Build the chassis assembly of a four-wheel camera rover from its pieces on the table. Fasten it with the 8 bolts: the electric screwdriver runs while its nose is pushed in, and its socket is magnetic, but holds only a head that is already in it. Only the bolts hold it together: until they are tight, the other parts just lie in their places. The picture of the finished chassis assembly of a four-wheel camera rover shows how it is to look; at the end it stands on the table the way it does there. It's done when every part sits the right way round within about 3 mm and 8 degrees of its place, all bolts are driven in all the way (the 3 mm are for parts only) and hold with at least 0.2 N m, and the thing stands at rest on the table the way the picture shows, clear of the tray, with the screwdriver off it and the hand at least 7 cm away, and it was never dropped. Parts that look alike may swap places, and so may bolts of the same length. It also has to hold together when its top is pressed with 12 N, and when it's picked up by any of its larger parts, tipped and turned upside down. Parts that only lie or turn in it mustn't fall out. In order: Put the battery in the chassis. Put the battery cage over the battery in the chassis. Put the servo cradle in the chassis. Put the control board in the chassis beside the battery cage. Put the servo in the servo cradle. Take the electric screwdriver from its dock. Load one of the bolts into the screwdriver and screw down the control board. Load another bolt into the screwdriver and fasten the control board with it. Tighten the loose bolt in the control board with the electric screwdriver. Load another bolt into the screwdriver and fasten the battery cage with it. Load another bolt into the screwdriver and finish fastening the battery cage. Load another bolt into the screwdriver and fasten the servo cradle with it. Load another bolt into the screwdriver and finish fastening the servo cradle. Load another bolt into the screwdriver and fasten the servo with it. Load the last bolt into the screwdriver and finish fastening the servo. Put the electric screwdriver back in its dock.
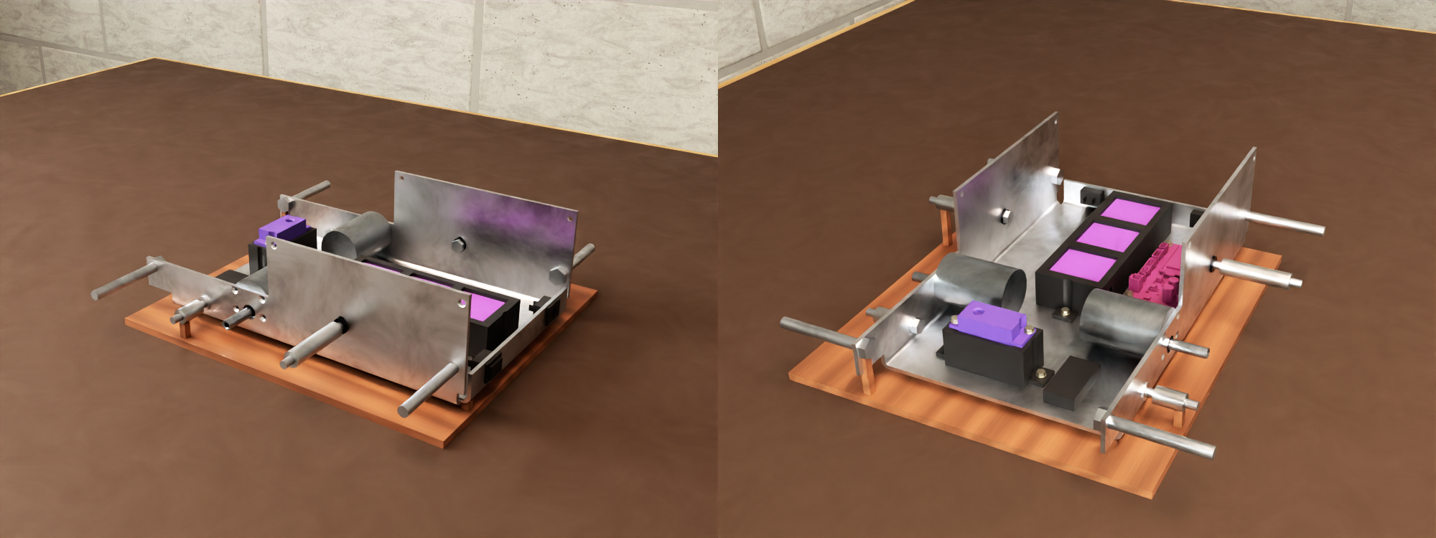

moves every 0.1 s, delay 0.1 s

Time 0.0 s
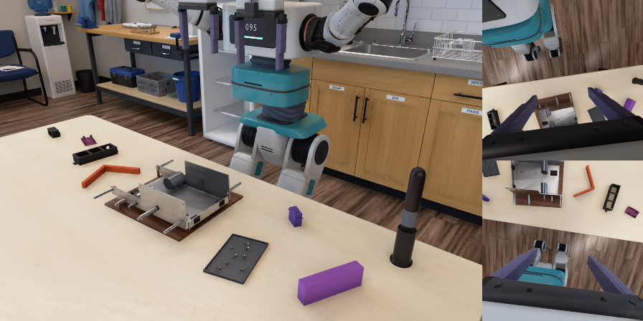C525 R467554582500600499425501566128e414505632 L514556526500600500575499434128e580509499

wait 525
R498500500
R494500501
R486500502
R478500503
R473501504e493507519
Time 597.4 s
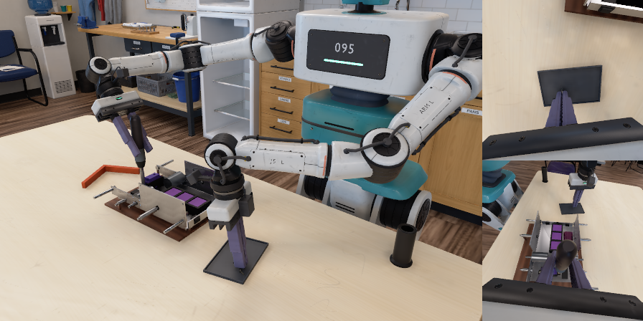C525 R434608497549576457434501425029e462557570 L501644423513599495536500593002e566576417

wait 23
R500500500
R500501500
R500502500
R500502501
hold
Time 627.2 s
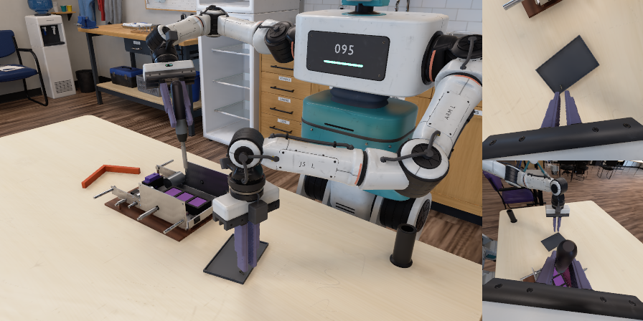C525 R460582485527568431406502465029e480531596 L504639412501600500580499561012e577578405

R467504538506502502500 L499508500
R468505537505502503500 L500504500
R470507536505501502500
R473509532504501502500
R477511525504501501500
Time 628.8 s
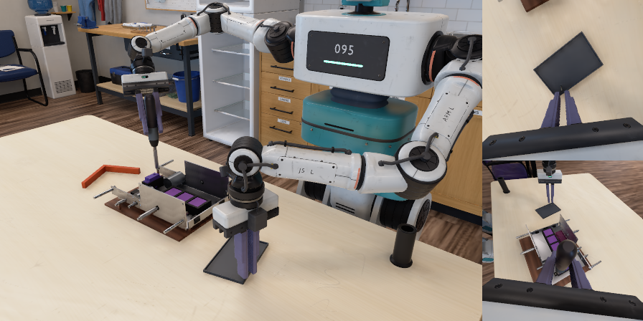C525 R439598508522576438405501468029e482530597 L504641412501600500580499561012e577579406

hold
hold
hold
hold
hold
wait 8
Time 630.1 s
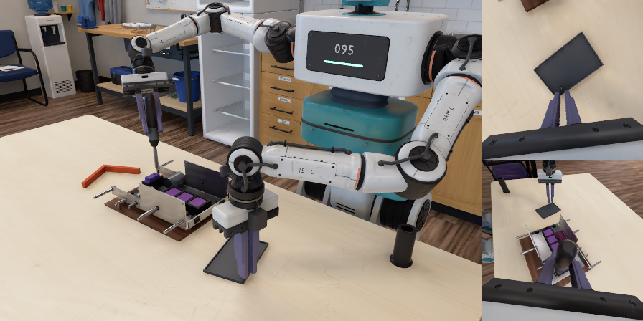C525 R439597508522576438405501467029e482530597 L504641412501600500580499560012e577579406

hold
hold
hold
hold
hold
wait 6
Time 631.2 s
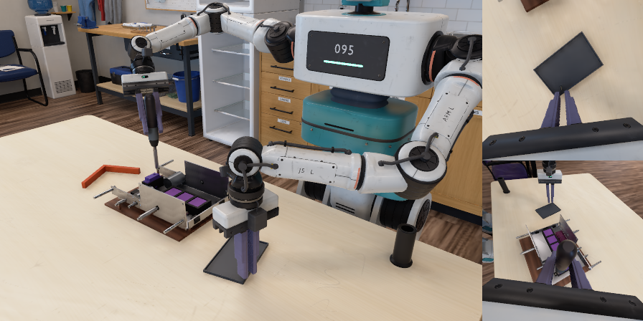C525 R439597508522576438405501467029e482530597 L504641412501600500580499561012e577579406

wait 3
L500500501
L497500504500499500500
L494501507500498500500
L492501510500498500500
L491501511500497501500
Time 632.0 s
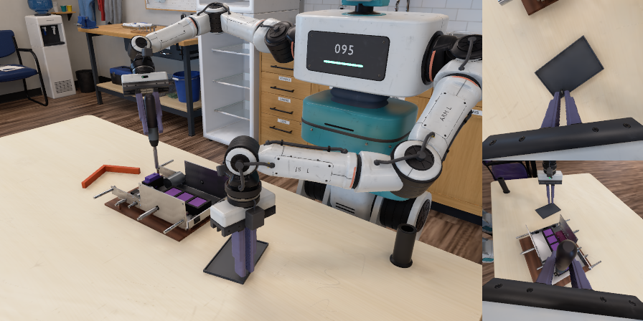C525 R439597508522576438405501468029e482530597 L501641416501600500578499563012e575579408

L492502509
L494502507500498500500
L497503504
L499504501
L500505500
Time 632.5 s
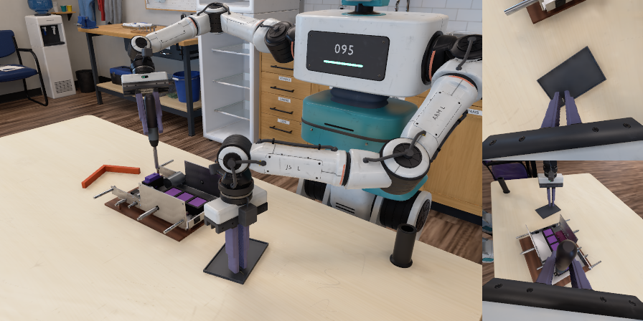C525 R439597508522576438405501467029e482530597 L499643418501600500576499565012e572579411

L500504500
L500502500
L500501500
L500500500500500500495
hold
hold
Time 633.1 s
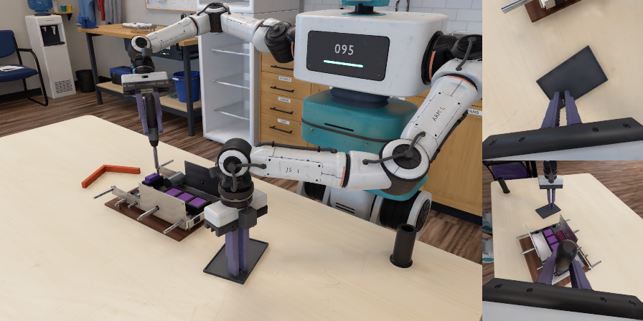C525 R439597508522576438405501467029e482530597 L499644418501600500576499565012e572579411

hold
hold
hold
hold
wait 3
L500498500
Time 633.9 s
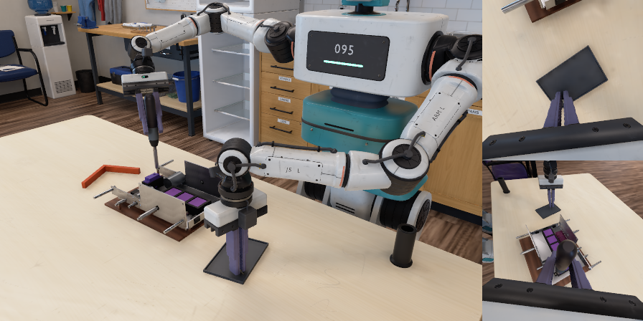C525 R439597508522576438405501467029e482530597 L499644418501600500576499565006e572579411

L500495500
L500494502500506500500
L500495504500515500500
L499497506500522500500e498494496
L499499507500526500500
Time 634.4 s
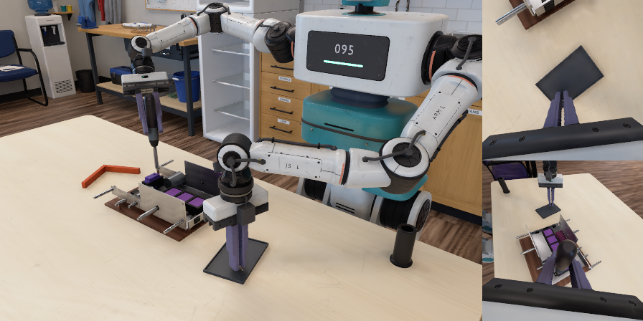C525 R439598508522576438405501468029e482530597 L499642420501600500587499549006e572578410

L499500508500529500500
L499500509501529500500
L498501507500524500500
L499503504500517500500
L499504502500510500500
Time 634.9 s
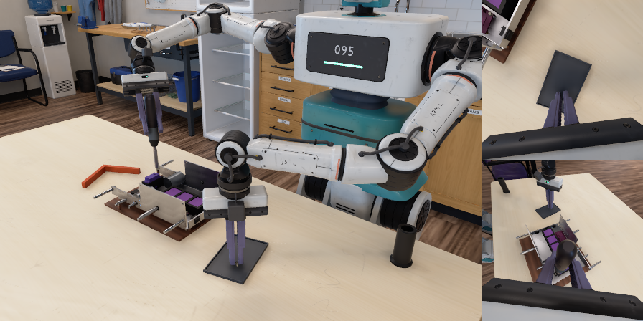C525 R439597508522576438405501468029e482530597 L498643423501600500600499502006e571576410

L500505500500504500506
L500504500
hold
hold
hold
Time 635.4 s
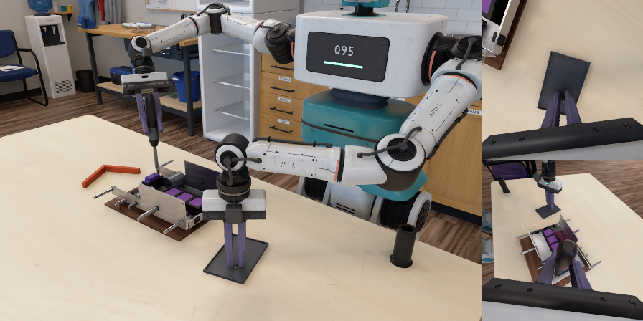C525 R439597508522576438405501468029e482530597 L498644423501600500600499500012e571577411

hold
hold
hold
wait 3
L500498500
L500495500500500500503
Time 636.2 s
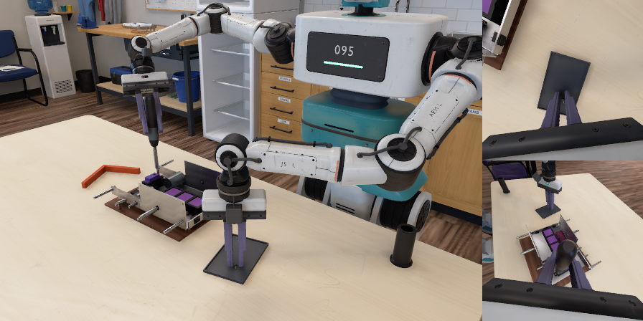C525 R439597508522576438405501467029e482530597 L498644423501600500600499500012e571577411

L500493498499500500500
L500493495496500500500
L501495491492500500500
L501498488489500500503
L501500488489500500495
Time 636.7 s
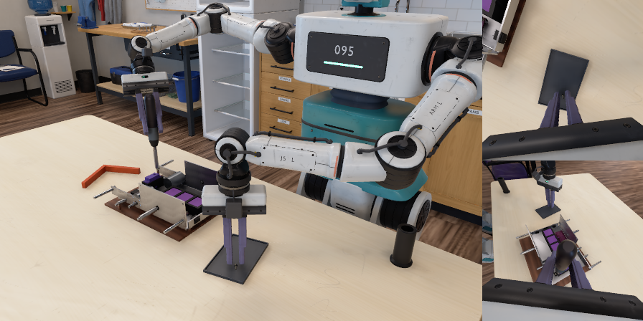C525 R439597508522576438405501467029e482530597 L498641419501599489600499500015e570575410

L500500490492500500500
L500500494495500500500
L500500498498500500504
hold
hold
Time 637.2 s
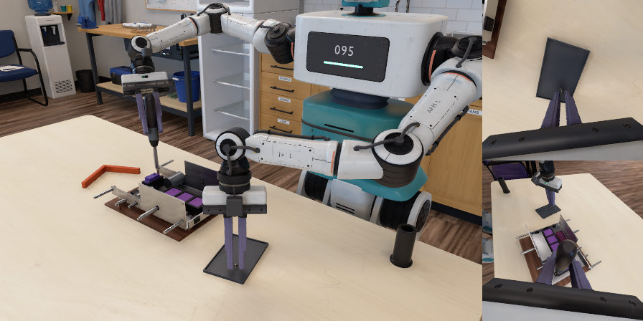C525 R439597508522576438405501467029e482530597 L498641417501598481600499500009e569575410

hold
hold
hold
hold
hold
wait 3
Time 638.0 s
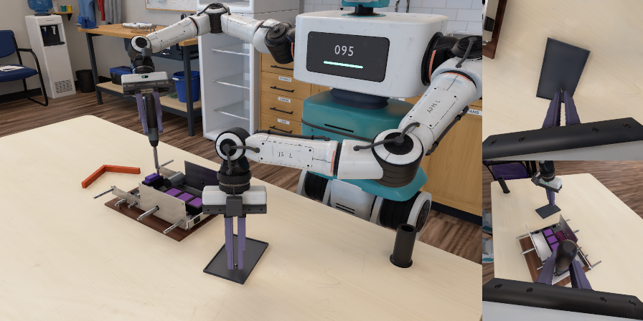C525 R439597508522576438405501467029e482530597 L498641417501598481600499500009e569575410

hold
hold
hold
hold
hold
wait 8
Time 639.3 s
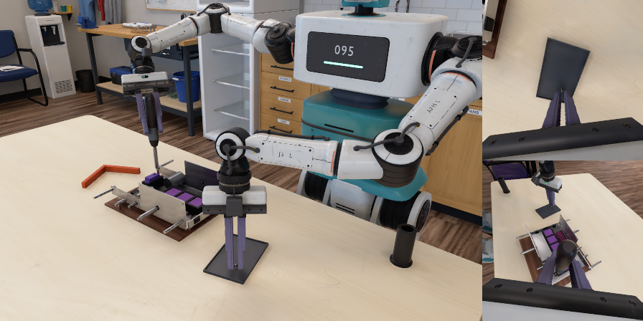C525 R439597508522576438405501467029e482530597 L498641417501598481600499500009e569575410

hold
hold
hold
hold
hold
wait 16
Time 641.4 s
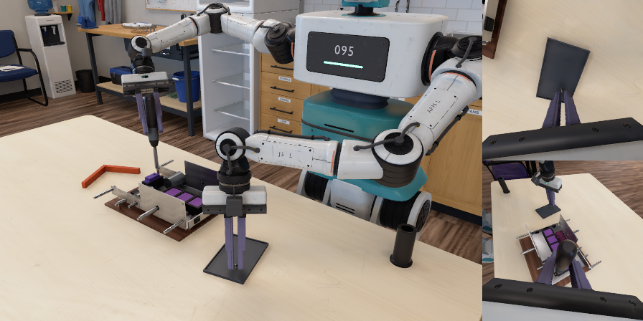C525 R439597508522576438405501467029e482530597 L498641417501598481600499500009e569575410

hold
hold
hold
hold
hold
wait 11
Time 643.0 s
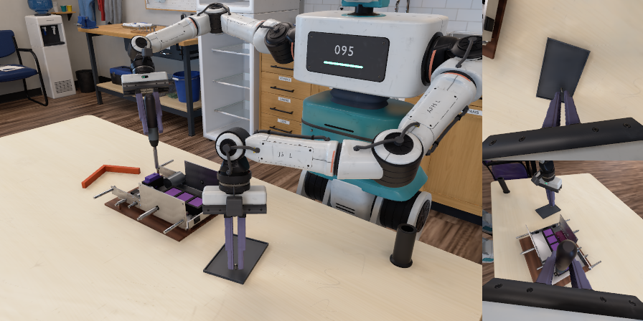C525 R439597508522576438405501467029e482530597 L498641417501598481600499500009e569575410

hold
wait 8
R500500500 L500501499500499500500
R500501500 L500503499500498500500
R500504500 L500505500500498500500
R500506500 L500505500
